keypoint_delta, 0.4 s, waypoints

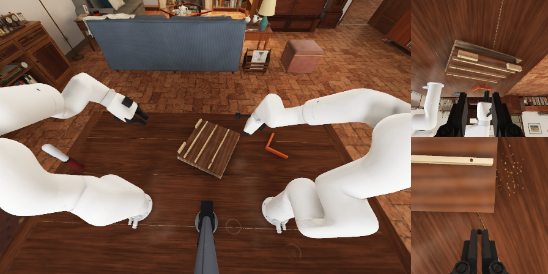R 237 693 542, -22 97 12, 42 -2 91, 5. L -312 549 510, 64 77 -2, 3 0 100, 30. Camera 799, 0 81 59, 100 0 0

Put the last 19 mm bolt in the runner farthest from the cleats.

R448518495451471557455472544 L500500500500500500500500500
